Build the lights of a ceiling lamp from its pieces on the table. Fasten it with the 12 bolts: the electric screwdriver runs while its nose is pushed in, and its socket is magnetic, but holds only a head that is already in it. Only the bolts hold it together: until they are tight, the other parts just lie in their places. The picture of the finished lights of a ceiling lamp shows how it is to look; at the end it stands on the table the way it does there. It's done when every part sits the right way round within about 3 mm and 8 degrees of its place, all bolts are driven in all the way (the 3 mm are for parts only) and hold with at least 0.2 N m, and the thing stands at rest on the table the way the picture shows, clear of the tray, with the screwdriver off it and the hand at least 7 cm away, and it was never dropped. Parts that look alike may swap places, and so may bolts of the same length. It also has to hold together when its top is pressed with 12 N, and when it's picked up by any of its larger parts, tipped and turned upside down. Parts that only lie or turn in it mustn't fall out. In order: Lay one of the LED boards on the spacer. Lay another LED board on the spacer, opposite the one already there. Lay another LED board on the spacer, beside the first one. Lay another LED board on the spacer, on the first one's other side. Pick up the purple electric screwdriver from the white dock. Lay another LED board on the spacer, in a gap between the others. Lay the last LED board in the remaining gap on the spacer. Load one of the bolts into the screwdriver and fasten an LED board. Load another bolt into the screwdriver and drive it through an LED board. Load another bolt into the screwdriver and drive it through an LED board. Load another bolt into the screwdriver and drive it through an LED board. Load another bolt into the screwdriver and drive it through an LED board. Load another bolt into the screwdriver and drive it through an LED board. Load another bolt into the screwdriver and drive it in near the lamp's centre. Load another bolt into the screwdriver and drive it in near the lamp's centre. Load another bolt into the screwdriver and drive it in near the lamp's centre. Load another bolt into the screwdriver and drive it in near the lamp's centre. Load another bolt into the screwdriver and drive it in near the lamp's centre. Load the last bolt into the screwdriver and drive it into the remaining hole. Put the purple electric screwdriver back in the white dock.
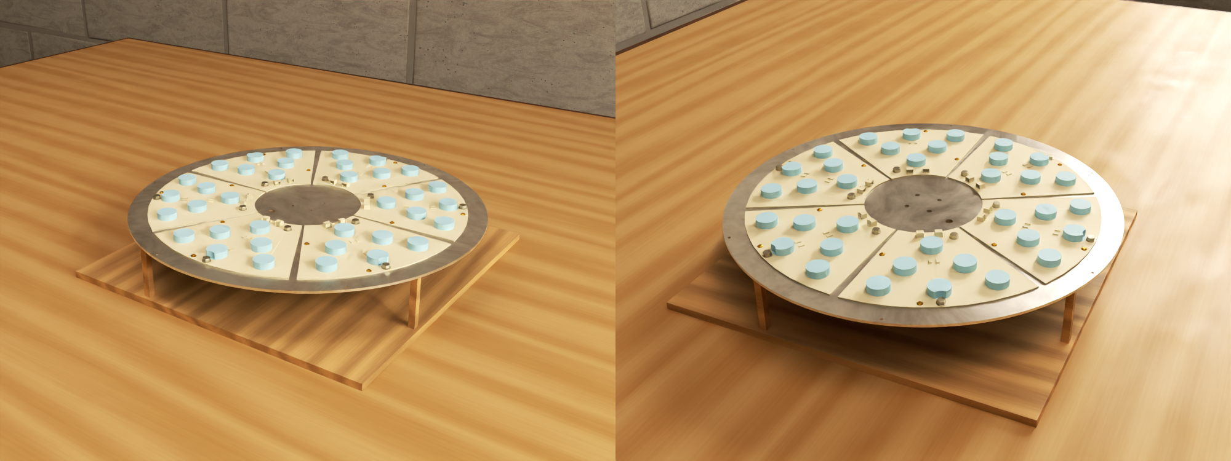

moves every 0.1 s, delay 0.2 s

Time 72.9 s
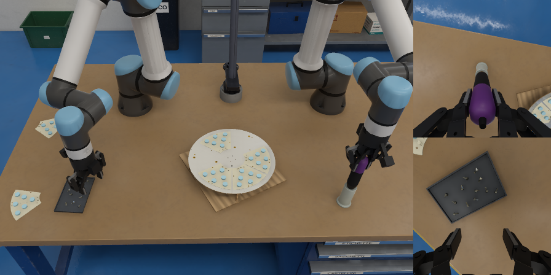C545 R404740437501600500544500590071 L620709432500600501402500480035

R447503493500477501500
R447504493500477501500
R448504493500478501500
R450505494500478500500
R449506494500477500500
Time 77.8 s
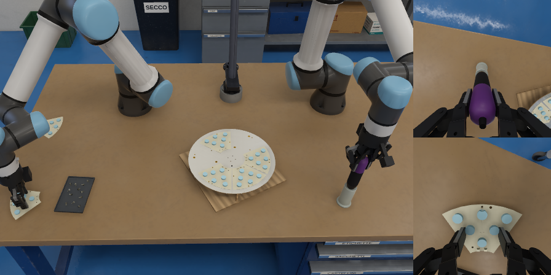C545 R353750431499600500464500593057 L620709432500600501402500480035

R538488510501503499500
R545491512501503500500
R548493513500503500500
R549494514500504499500
R549495514501504499500
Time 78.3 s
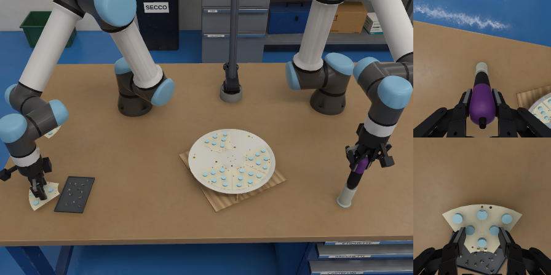C545 R374744436499600500469500595057 L620709432500600501402500480035

R549496513501504499500
R548496513500503499500
R548496512500503499500
R548495511501504500500
R548495511501504500500
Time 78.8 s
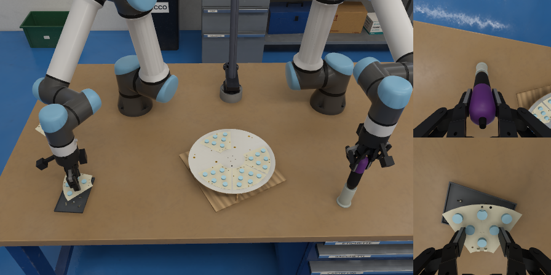C545 R401742444499600499475500597057 L620709432500600501402500480035

R548495512500503499500
R549495513500503499500
R549496513500504499500
R549495513500504499500
R548495513500503499500
